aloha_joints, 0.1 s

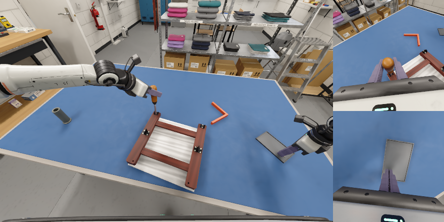R joints 73 84 -102 83 -86 58 -30, 373 -562 23, 5 3 -100, 47 -88 0, 2. L joints 94 39 -105 98 -106 33 -156, 602 48 214, 50 -51 -70, -71 -70 0, 35. Torso joints 384. Base. Camera 148 -1 591, 66 0 -75, -1 -100 0
[1.644, 0.672, -1.841, 1.709, -1.851, 0.580, -2.716, 0.27, 1.271, 1.460, -1.787, 1.453, -1.506, 1.011, -0.522, 0.01, 0.384, 0.000, 0.000, 0.000]

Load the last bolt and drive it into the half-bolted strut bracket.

[1.631, 0.671, -1.845, 1.703, -1.864, 0.568, -2.713, 0.00, 1.308, 1.490, -1.746, 1.482, -1.483, 1.097, -0.479, 0.00, 0.384, 0.000, 0.000, 0.000]
